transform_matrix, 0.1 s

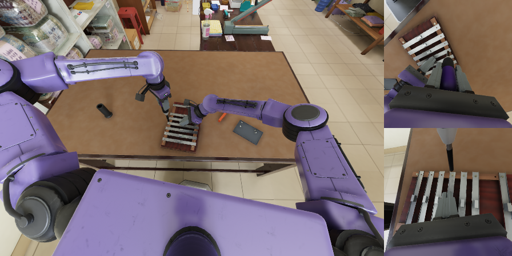R 472 135 54, -18 67 -72, 97 26 0, 1. L 472 216 195, 1 -1 -100, 59 81 0, 31. Base. Camera 115 13 680, 47 9 -88, 19 -98 0
right matrix: -0.185 0.966 -0.178 0.472 0.697 0.257 0.670 0.135 0.693 0.000 -0.721 0.054; gripper: 0.001
left matrix: -0.811 0.585 0.013 0.472 0.585 0.811 -0.012 0.216 -0.017 -0.002 -1.000 0.195; gripper: 0.031
base: 0.000 0.000 0.000

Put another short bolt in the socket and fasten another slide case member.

right matrix: -0.254 0.954 -0.160 0.474 0.698 0.295 0.652 0.122 0.669 0.054 -0.741 0.073; gripper: 0.006
left matrix: -0.811 0.585 0.013 0.471 0.585 0.811 -0.011 0.215 -0.017 -0.001 -1.000 0.199; gripper: 0.021
